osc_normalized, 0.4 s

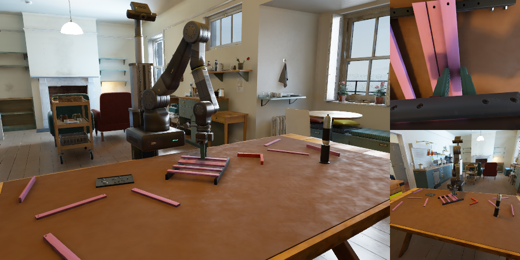R 431 77 53, 1 0 -100, -67 74 -1, 19. Base. Camera 1469 -598 415, -84 51 -19, 52 85 -1

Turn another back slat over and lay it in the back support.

[0.006, 0.005, -0.047, 0.000, 0.000, 0.000, 0.99, 0.000, 0.000, 0.000]
